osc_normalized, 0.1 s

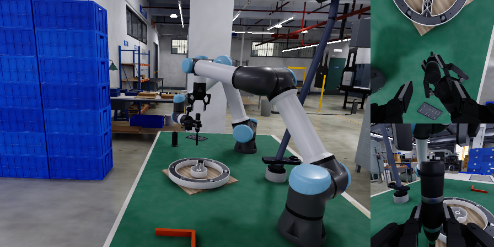R 406 -260 205, -50 87 1, 87 50 0, 29. L 401 -260 311, 1 -1 -100, 100 0 1, 62. Camera 462 1150 542, 1 -97 -23, -100 -2 3

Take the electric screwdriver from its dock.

[-0.004, 0.003, -0.001, 0.000, 0.000, 0.000, 1.00, 0.000, 0.000, 0.000, 0.000, 0.000, 0.000, -0.45]
